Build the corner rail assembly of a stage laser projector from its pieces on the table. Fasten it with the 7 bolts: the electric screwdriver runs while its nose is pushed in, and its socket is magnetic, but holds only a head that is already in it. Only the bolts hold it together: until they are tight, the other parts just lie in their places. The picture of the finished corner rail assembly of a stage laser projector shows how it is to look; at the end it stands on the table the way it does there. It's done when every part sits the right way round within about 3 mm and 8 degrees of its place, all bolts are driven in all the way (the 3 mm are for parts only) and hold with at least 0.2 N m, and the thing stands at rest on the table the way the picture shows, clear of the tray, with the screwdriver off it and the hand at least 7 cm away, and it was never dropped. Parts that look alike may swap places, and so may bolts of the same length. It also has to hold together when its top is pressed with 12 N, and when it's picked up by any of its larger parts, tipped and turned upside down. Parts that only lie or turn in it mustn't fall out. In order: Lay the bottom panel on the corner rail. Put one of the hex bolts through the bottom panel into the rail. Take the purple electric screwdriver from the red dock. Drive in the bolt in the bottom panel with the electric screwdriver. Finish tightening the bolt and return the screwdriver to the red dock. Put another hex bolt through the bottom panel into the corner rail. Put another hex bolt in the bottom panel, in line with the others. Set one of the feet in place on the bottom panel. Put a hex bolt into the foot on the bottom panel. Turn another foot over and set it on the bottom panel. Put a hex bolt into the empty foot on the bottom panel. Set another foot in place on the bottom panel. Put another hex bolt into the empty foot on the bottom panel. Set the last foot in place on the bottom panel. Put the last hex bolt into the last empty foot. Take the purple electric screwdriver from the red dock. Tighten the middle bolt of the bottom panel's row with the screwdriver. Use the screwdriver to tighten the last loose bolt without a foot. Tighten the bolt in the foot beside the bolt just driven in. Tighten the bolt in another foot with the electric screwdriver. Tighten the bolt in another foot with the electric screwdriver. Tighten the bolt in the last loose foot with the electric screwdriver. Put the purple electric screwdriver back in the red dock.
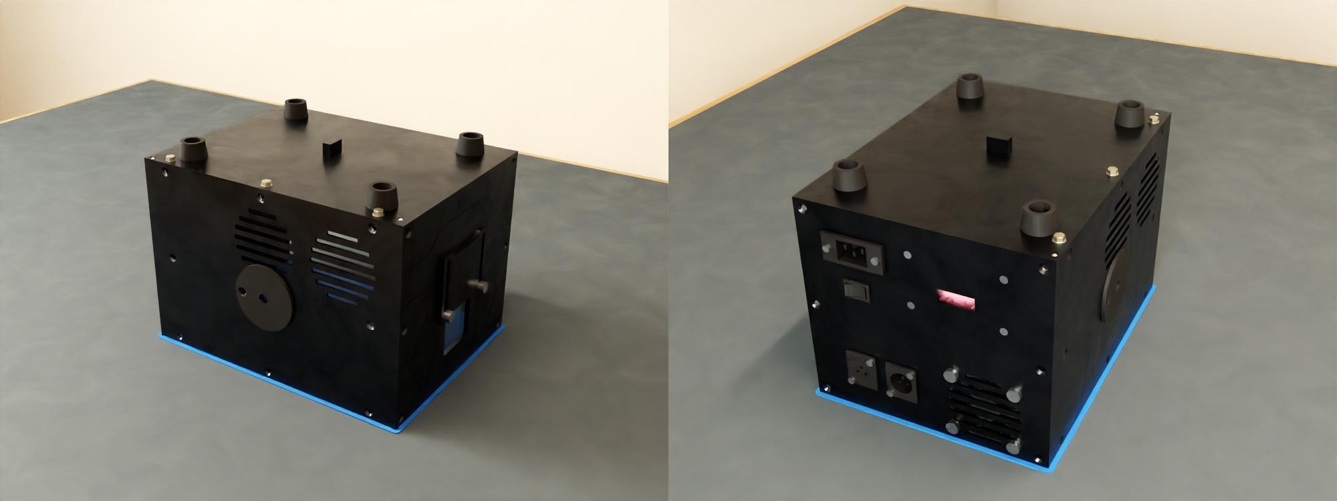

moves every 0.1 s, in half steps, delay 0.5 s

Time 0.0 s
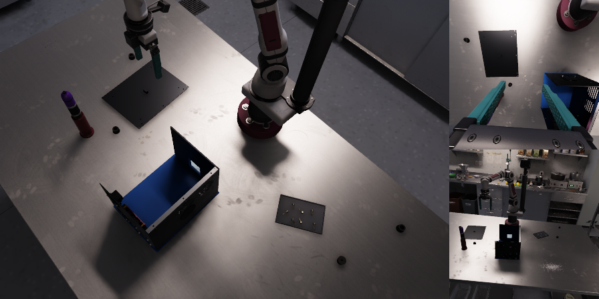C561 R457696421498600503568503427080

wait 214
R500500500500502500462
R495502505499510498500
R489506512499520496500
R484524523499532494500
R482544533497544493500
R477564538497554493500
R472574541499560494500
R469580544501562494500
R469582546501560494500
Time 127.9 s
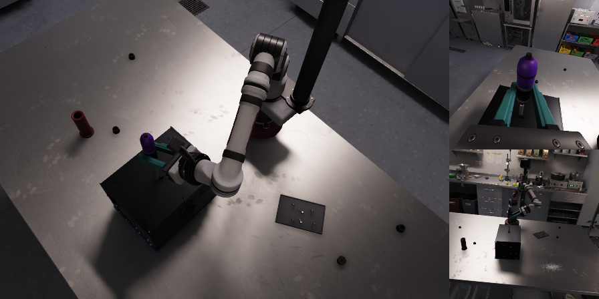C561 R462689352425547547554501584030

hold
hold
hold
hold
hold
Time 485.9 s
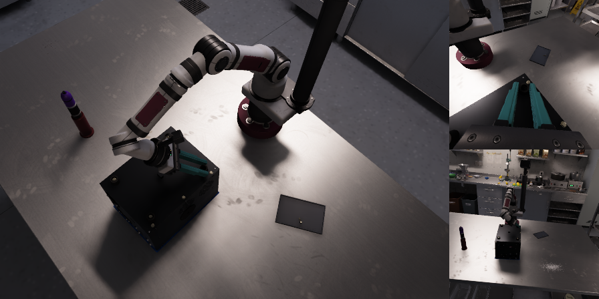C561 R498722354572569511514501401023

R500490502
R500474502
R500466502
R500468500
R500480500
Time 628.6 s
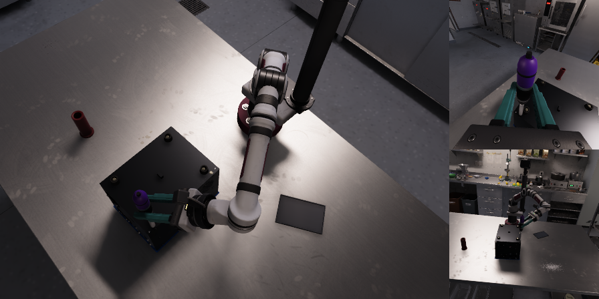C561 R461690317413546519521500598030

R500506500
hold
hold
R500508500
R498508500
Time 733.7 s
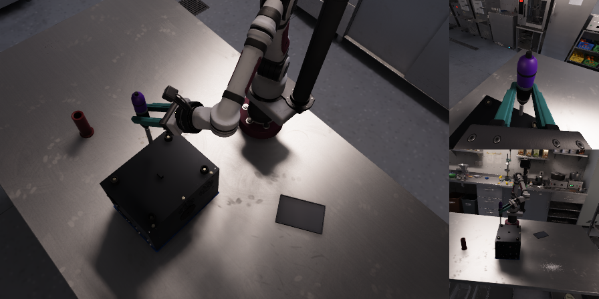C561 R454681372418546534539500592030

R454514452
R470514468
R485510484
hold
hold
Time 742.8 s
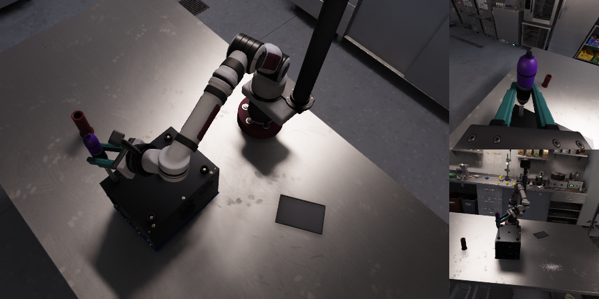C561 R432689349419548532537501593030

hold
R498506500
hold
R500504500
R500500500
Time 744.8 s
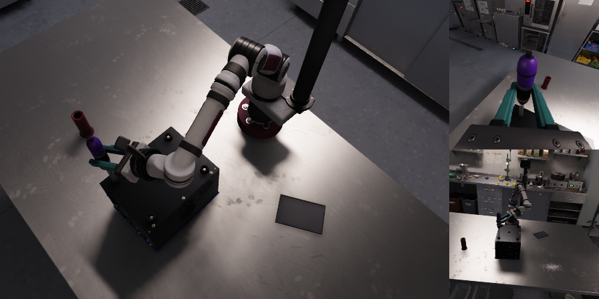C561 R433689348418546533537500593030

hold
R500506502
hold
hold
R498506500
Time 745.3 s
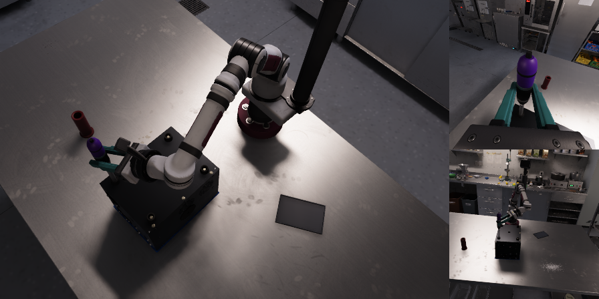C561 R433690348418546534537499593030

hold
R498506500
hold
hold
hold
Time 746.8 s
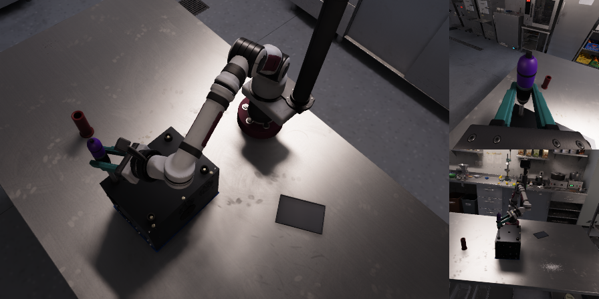C561 R433690348418546533537500593030

hold
hold
hold
R500500500
hold
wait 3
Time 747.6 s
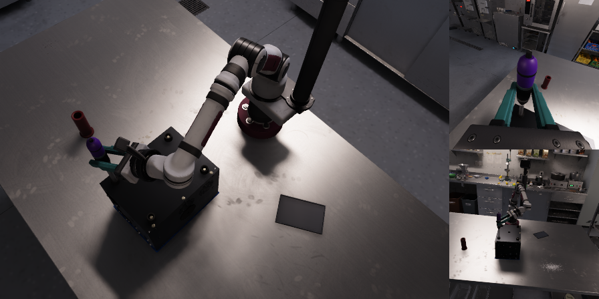C561 R433690348418546533537500593030

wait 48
R498488501
R497472503
R479462520
R455472543
R436488561
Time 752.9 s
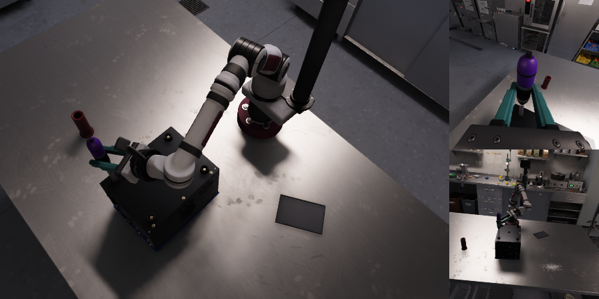C561 R433690348418546533537500593030

R430502570
R432510572
R435514573
R438518578
R439522582
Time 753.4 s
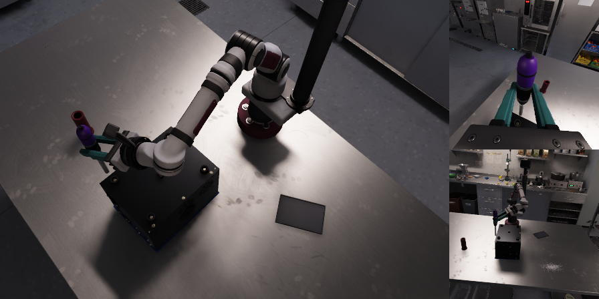C561 R425684356418546533538500593030

R442524587
R448526588
R452528591
R453532594
R457536595
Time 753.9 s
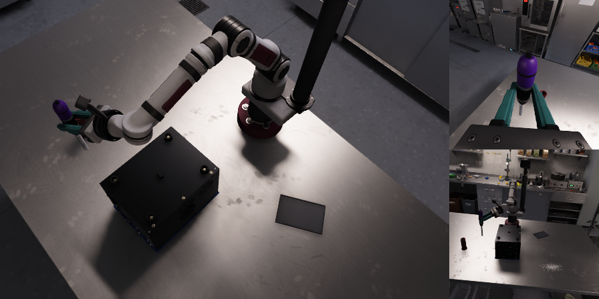C561 R409688373418546533538500593030

R462540592
R470548583
R481558574
R489570549
R498578518
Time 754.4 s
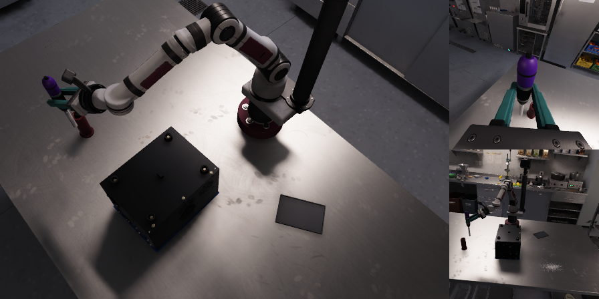C561 R394697399418546533537500593030

R502584500
R503582497
R502572499500500500500
R502556500
R502540500
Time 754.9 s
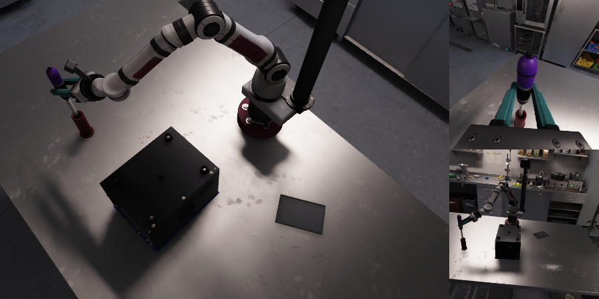C561 R389710414418546533537500593030

R502532500
R500526500
R500522500
R500514500
hold
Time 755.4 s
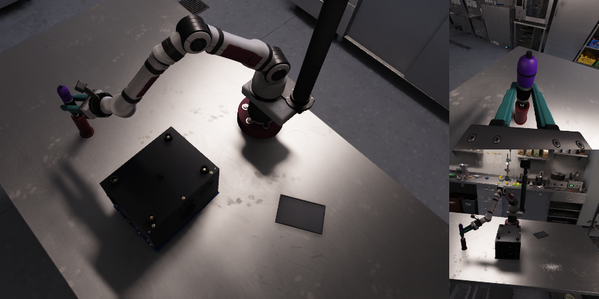C561 R389729414417545533537500593030

hold
R500500500
hold
hold
R500500500500500500528
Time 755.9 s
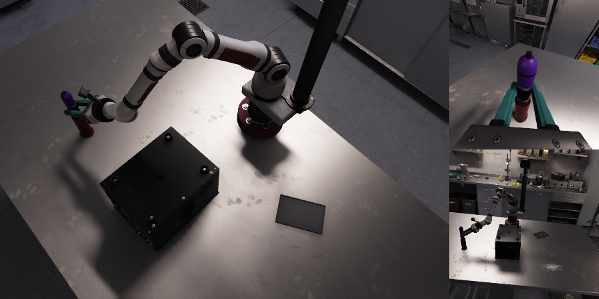C561 R389734414417546533537500593030

hold
hold
hold
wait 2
R500492500
R502478499
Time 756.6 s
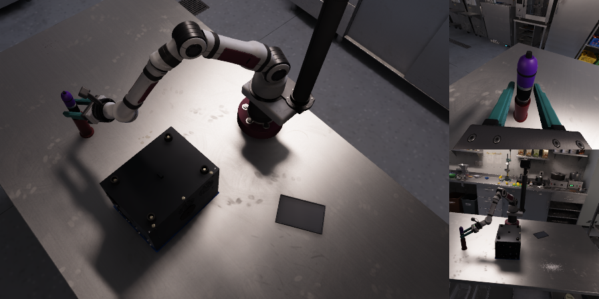C561 R389734414417546533537500593049

R502460499
R500444498
R498436500
R500434500
R500436502
R501438502
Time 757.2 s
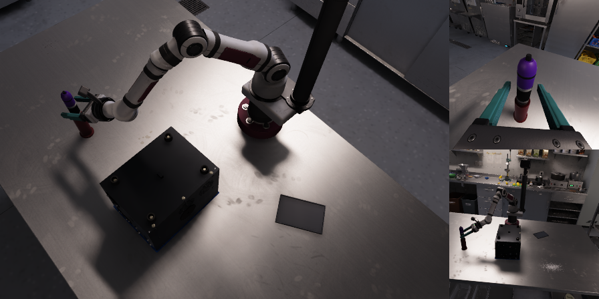C561 R390733414417546533537500593058

R501444502
R500456502
R498472500
R498488500
R498496500
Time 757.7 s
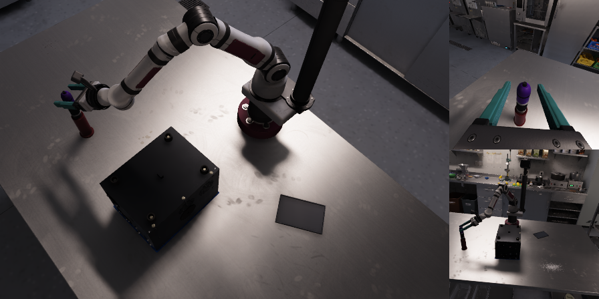C561 R390715414417546533537500593058

hold
hold
hold
hold
hold
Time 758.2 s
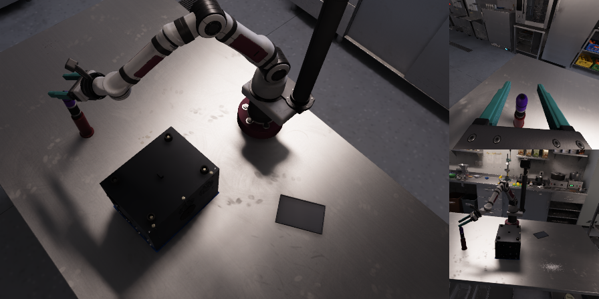C561 R390707414418546533537500593058

hold
hold
hold
hold
hold
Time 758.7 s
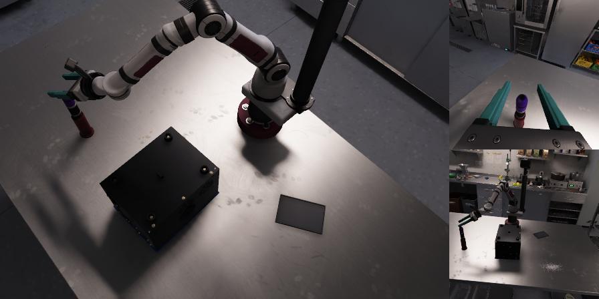C561 R390707414418546534537500593058

hold
hold
hold
hold
hold
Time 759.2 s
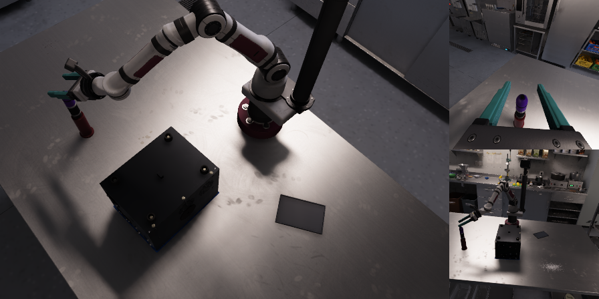C561 R390707414418546534537500593058

done
